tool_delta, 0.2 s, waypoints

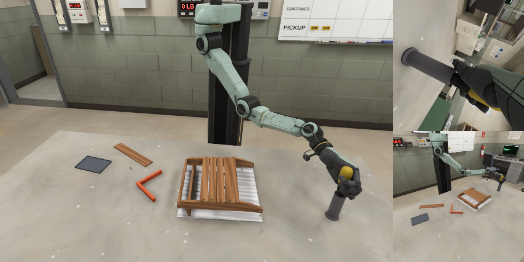R 471 617 576, -43 32 -85, 90 6 -43, 0, tips 79 116 94, 29 69 112, 6 61 105, -15 52 93. Base. Camera 768, -1 53 85, 100 1 0

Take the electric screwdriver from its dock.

R501499499500499500500t500499502i500497496m500499496r500499496 B500500500
